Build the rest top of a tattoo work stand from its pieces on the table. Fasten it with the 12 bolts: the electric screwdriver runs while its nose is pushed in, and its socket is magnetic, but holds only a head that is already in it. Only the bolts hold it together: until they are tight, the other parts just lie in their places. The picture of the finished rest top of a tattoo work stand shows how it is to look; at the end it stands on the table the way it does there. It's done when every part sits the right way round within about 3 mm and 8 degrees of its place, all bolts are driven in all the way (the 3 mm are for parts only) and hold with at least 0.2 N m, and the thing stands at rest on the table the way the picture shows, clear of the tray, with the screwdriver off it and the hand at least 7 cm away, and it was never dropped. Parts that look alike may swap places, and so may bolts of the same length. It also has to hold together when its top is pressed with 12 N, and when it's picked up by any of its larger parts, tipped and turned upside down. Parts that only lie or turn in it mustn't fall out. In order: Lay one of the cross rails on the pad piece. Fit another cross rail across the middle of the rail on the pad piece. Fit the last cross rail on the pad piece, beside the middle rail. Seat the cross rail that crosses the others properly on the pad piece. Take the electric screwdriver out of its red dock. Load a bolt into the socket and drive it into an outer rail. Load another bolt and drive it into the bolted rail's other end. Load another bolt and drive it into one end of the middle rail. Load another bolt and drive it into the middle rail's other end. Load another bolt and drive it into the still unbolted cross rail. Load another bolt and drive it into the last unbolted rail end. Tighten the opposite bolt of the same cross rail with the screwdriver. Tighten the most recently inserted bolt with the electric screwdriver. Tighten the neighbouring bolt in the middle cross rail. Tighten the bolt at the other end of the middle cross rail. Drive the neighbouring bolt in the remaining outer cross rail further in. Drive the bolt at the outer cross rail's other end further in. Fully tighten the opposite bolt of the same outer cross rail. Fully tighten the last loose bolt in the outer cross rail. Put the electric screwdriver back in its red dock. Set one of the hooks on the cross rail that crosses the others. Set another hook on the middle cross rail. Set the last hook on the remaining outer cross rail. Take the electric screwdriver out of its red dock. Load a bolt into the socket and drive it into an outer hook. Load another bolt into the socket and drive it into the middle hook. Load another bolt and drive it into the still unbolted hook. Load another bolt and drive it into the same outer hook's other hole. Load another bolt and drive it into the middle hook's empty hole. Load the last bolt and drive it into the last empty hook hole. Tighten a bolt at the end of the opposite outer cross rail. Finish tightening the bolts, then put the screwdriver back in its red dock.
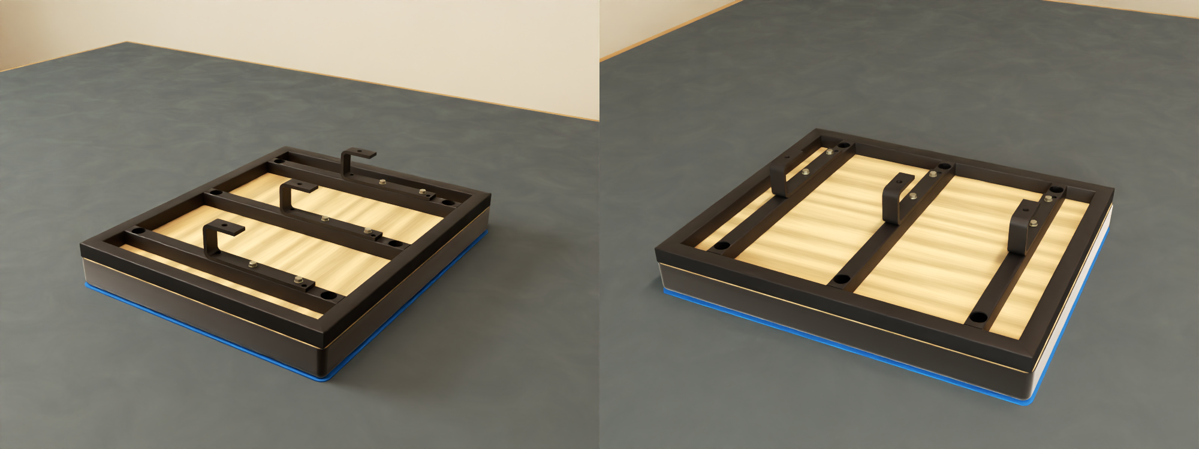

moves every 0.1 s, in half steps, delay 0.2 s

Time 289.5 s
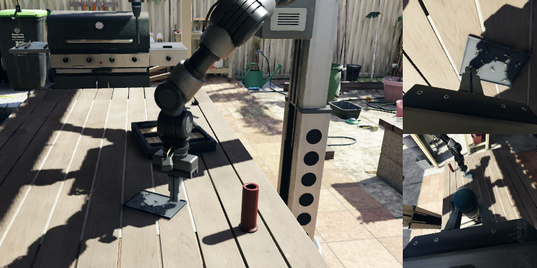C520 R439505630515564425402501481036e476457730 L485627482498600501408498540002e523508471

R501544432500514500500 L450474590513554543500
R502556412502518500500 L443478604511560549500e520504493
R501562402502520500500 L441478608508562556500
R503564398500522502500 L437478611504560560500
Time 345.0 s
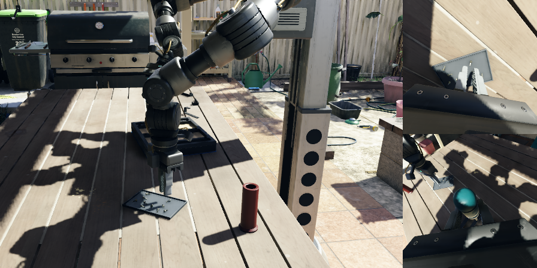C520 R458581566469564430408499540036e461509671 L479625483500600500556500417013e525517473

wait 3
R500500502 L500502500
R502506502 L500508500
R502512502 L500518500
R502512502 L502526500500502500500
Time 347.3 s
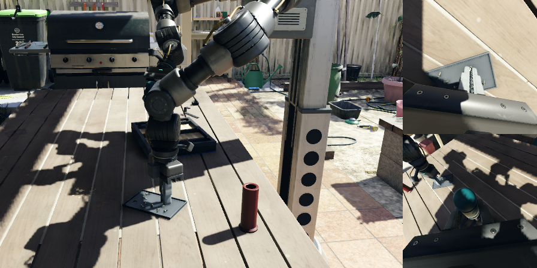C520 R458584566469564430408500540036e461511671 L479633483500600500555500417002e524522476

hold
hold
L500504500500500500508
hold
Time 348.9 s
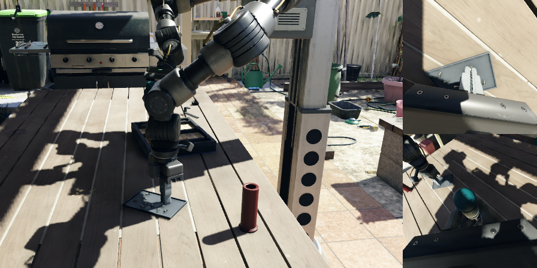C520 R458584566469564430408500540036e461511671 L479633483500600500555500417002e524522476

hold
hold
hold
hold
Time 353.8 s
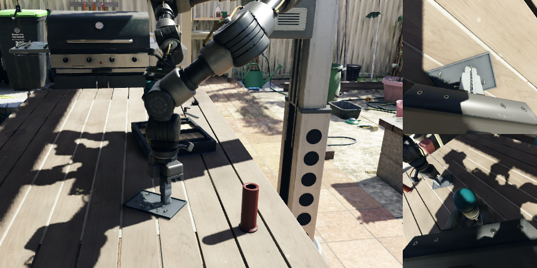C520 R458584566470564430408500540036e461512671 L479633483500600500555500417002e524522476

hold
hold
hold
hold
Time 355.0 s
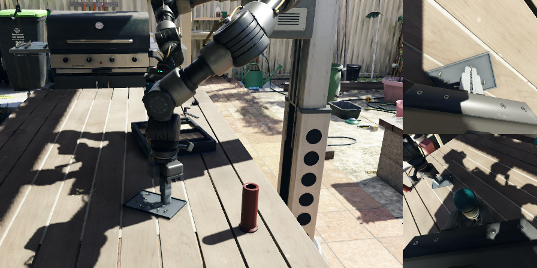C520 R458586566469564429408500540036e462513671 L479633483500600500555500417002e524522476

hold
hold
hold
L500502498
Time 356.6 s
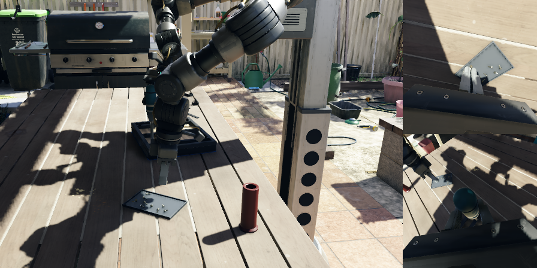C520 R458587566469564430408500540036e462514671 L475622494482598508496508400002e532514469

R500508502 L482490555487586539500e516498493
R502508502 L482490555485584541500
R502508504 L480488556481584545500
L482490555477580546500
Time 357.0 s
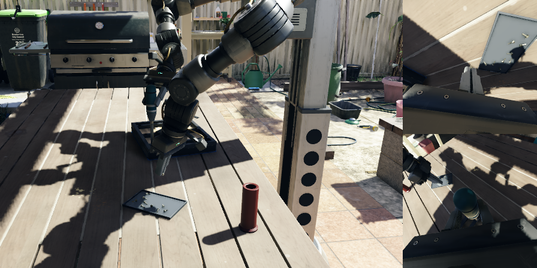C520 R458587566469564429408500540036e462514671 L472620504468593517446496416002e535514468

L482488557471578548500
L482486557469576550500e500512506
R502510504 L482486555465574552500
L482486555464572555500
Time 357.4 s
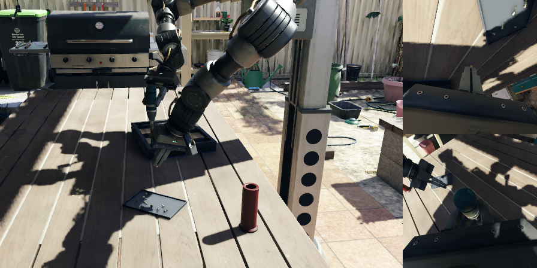C520 R458587566469563429408500540036e462514671 L468618515452584525416465459002e537516467

L484488557460568555500
L484486557458564557500
L484488555454560557500
L484488555450558560500
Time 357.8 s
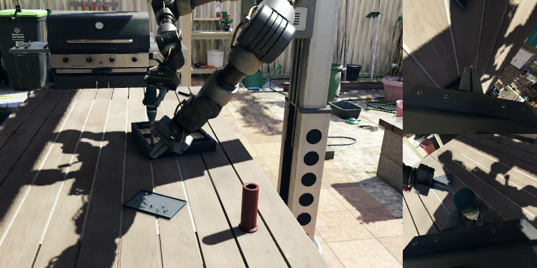C520 R458587566469563429408500540036e462514671 L464614527437570534432429519002e536521470

L482486555448554562500e482538525
R502510502 L484486555446550562500
L484484555444546564500
L486484555442542564500
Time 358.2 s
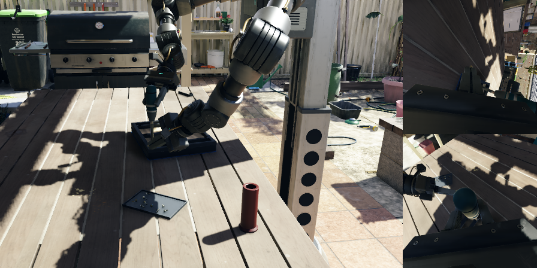C520 R458587566469563429408500540036e462515671 L461612538426554540478425562002e533528475

R500508502 L486486555440538566500
R500508500 L486484553440534564500e477546544
R500502500 L487486549444528560500
R500496500 L489488541451522551500
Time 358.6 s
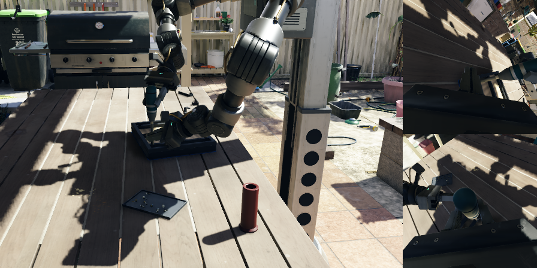C520 R458588566469563429408500540036e462514671 L458609549418536544527457586002e529538482

L494492530465514539500
L495494518478508526500
L499498510489504513500
hold
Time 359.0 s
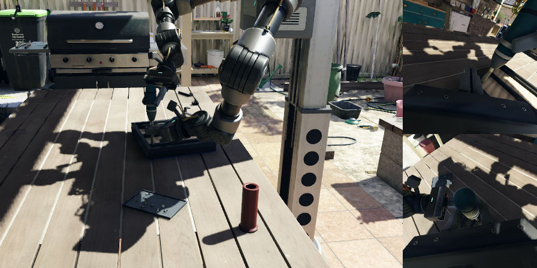C520 R458587566469564429408500540036e462514671 L456607556415523547547495588002e527543488

hold
hold
hold
hold
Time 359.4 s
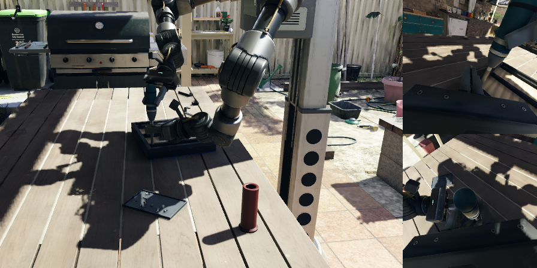C520 R458587566469564429408500540036e462514671 L456606557414521547548500588002e527544488

hold
hold
R500500500
R500498500
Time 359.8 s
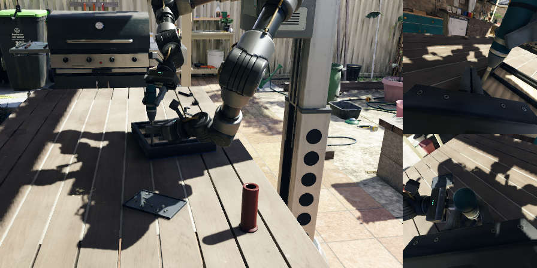C520 R458587566469564429408500540036e462514671 L456606557414521547548500588002e527544488

R500492500
R500478500
R500458500
R502434500e486448499 L502498500
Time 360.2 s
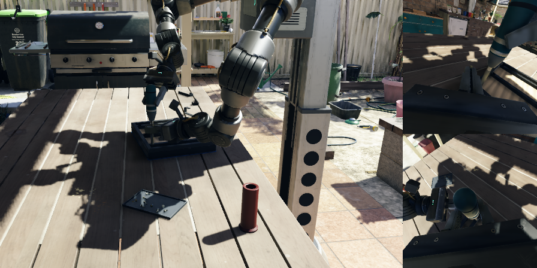C520 R458587566469564430408500540036e462513671 L456607557414521547548500588002e527544488

R502420498
R501410486500498500500
R500410472500496500500
R503422456500494500500
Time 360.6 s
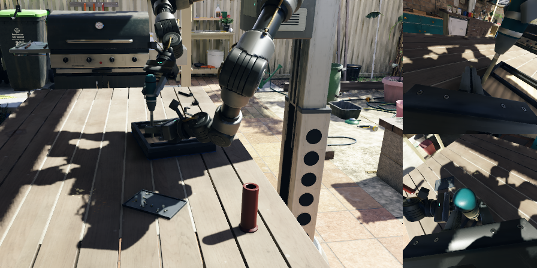C520 R458574566470564430408500540036e459502671 L456606557414521547548500588002e527544488

R502440448500492500500
R503464452500492502500
R502486464498494502500
R501500480
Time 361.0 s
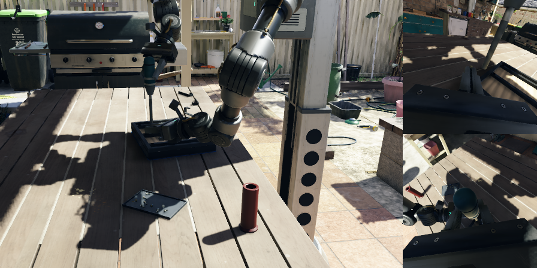C520 R458560557473565429407500536036e459493663 L456606557414521547548500588002e527544488

R499504492498498500500
hold
hold
hold
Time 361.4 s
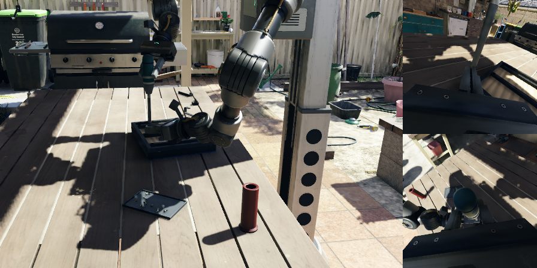C520 R458561553474564428406500533036e460494661 L456606557414521547548500588002e527544488

R500500502
R500500502
hold
hold
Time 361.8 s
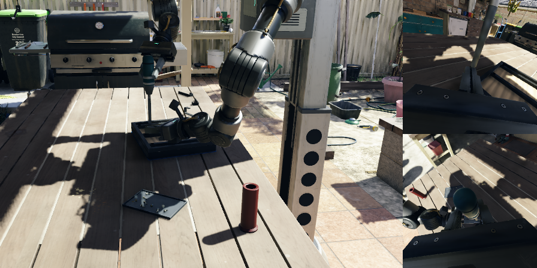C520 R458561553474564428406500533036e460494661 L456606557414521547548500588002e527544488

hold
hold
hold
hold
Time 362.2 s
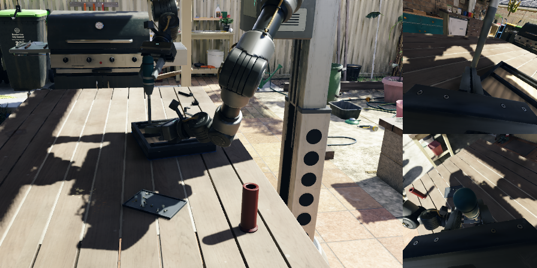C520 R458561553474564428406500533036e460495661 L456606557414521547548500588002e527544488

hold
hold
hold
hold
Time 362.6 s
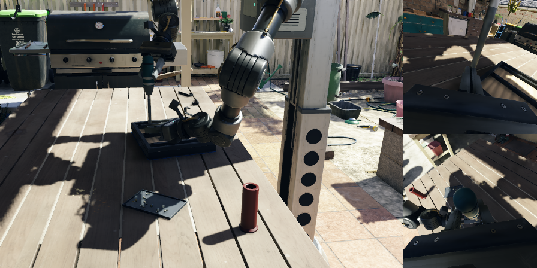C520 R458561553474564428406500533036e460495661 L456606557414521547548500588002e527544488

hold
hold
hold
hold
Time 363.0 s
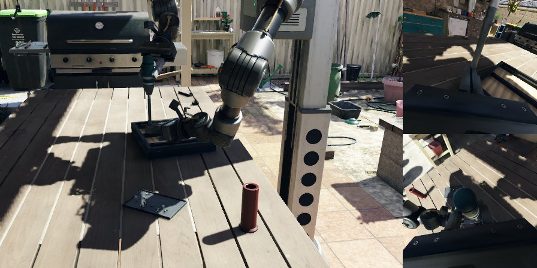C520 R458561553474564428406500533036e460495661 L456606557414521547548500588002e527544488

hold
hold
hold
hold
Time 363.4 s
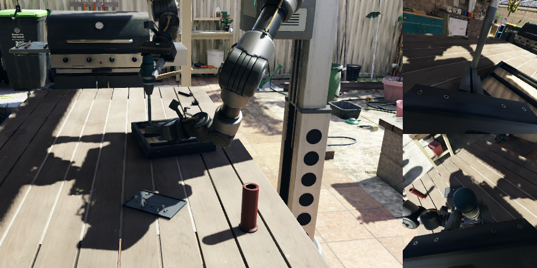C520 R458561553474564428406500533036e460495661 L456606557414521547548500588002e527544488

hold
hold
hold
hold
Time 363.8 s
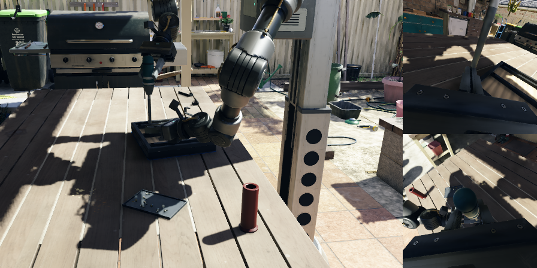C520 R458561553474564428406500533036e460495661 L456606557414521547548500588002e527544488

hold
hold
hold
hold
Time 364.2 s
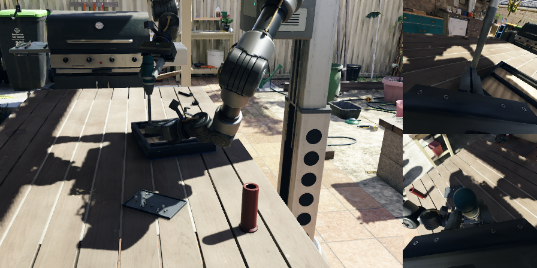C520 R458561553474564428406500533036e460495661 L456606557414521547548500588002e527544488

hold
hold
hold
hold
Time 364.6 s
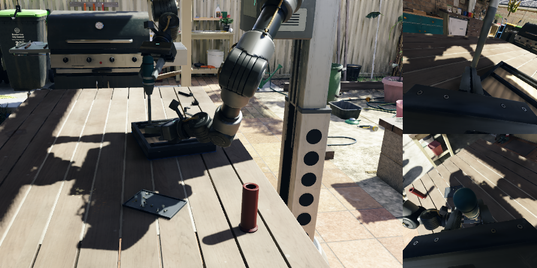C520 R458561553474564428406500533036e460495661 L456606557414521547548500588002e527544488

hold
hold
hold
hold
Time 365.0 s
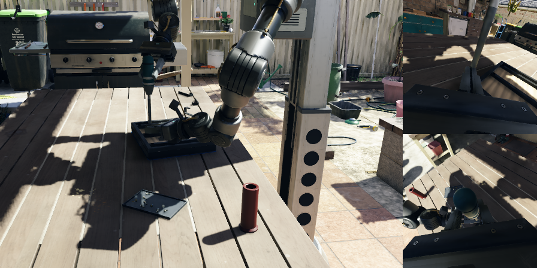C520 R458561553474564428406500533036e460495661 L456606557414521547548500588002e527544488

hold
hold
hold
hold
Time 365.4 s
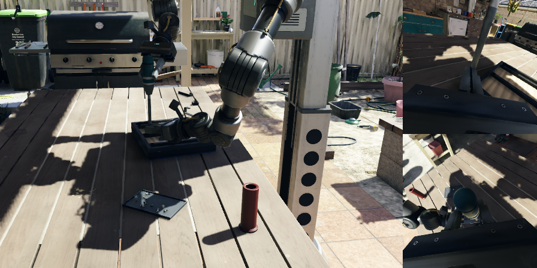C520 R458561553474564428406500533036e460495661 L456606557414521547548500588002e527544488

hold
hold
hold
hold
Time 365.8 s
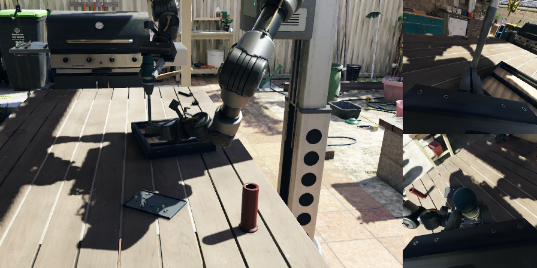C520 R458561553474564428406500533036e460495661 L456606557414521547548500588002e527544488

hold
hold
hold
hold
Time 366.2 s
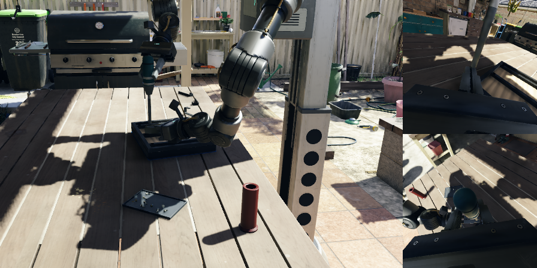C520 R458561553474564428406500533036e460495661 L456606557414521547548500588002e527544488

hold
R496500502
R490502505
R486506507
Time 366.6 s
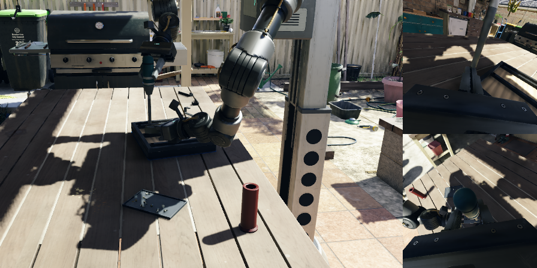C520 R458561553474564428406500533036e460495662 L456606557414521547548500588002e527544488

R486506507
R490506505
R494506502
R500506502
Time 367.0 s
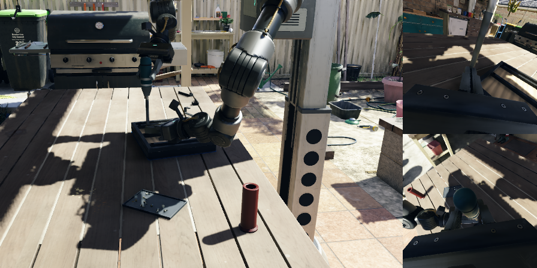C520 R456562554474564428406500533036e460496663 L456606557414521547548500588002e527544488

R500506502
R502504502 L500498502500500504500
R500506502 L500496502503500508500
L500496502505500510500
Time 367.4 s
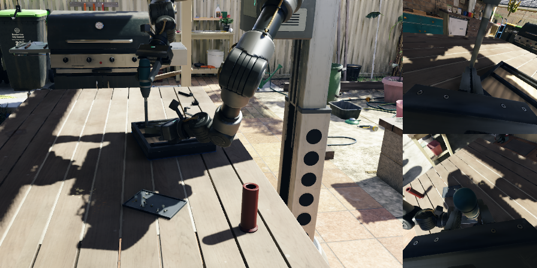C520 R455564554475564428406500533036e460497663 L456607557414522547548500588002e527544488

R500506500 L500496500507500512500
R500508500 L498496500507500514500
R502510502 L498494500507500516500
R502510502e502500496 L498494502509500515500
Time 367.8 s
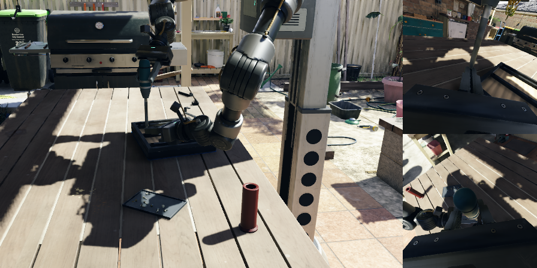C520 R455564554475564428406500533036e460497663 L456607557413515547548500588002e528548491

L500494502509500513500
L500494502507498512500
R502502500 L500494502505498510500
R502500500
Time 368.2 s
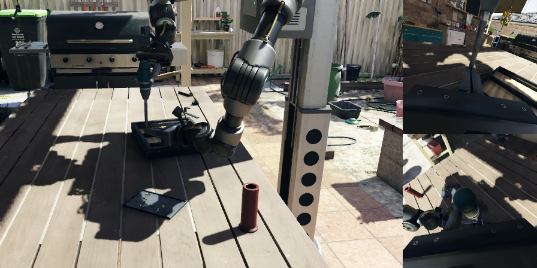C520 R455565554474564428406500533036e460497663 L456607557413506548548500588002e530551494

R502498500 L500496502500500504508
R500498500
R502498500
R502498500
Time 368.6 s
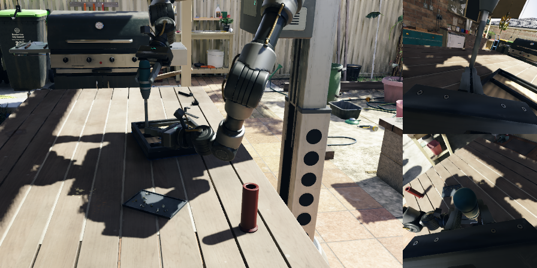C520 R455565554474564428406500533036e460496663 L455606557412502548548500588002e530553496

hold
hold
hold
hold
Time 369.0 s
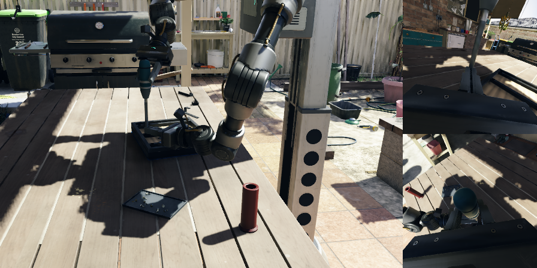C520 R455564554474564428406500533036e460496663 L455606557412502548548501588002e530553496

hold
hold
hold
hold
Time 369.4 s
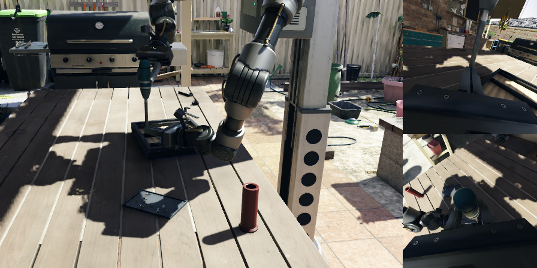C520 R455564554474564428406500533036e460496663 L455606557412502548548501588002e530553496

hold
hold
R500498500
R500496500
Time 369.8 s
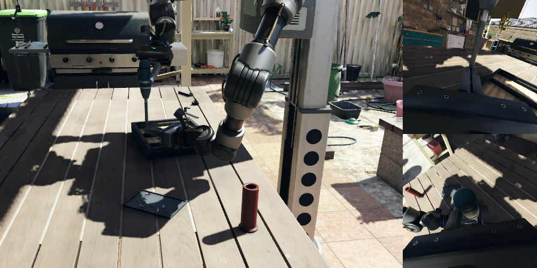C520 R455564554474564428406500533036e460496663 L455606557412502548548501588002e530553496

R500494500
R500494500
hold
hold
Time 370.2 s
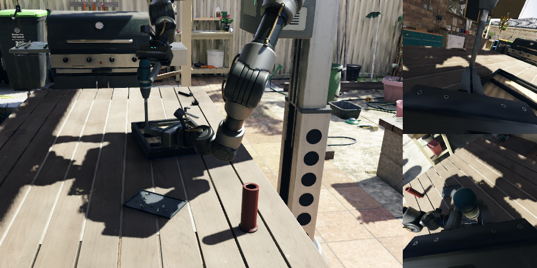C520 R455564554474564428406500533036e460496663 L455606557412502548548501588002e530553496

hold
hold
hold
hold
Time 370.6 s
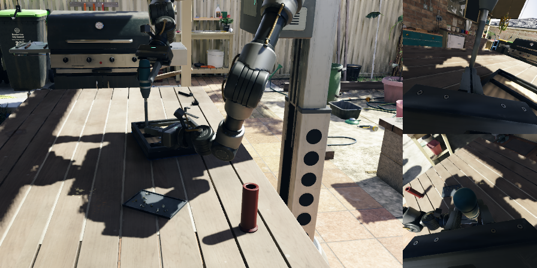C520 R455564554474564428406500533036e460496662 L455606557412502548548501588002e530553496

L502500500500500500508
hold
R500494502
hold
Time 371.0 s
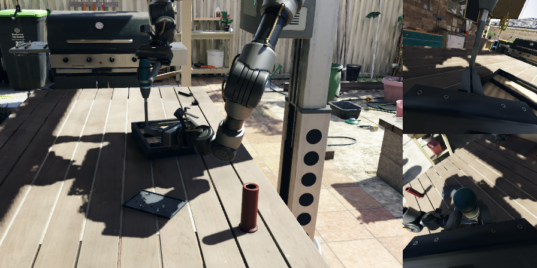C520 R455564554475565428406500533036e460496662 L455606557412501548548501588002e530553496

hold
hold
hold
hold
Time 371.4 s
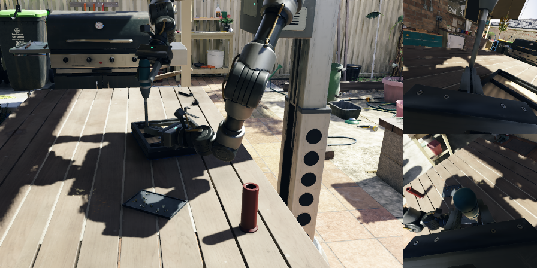C520 R455564554475564428406500533036e460496663 L455606557412501548548501588002e531553496

hold
hold
hold
hold
